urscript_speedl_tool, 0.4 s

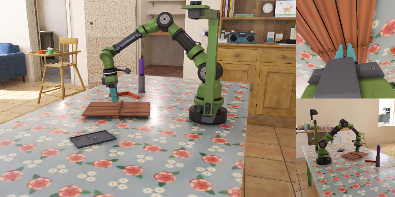R -160 368 1324, 15 99 0, 0 0 100, 14. Camera 426, 0 27 96, 100 0 0

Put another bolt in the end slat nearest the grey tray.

speedl(in_tool([0.045, -0.213, -0.013, -0.01, 0.52, 0.10]), a=5)
rq_move(217)
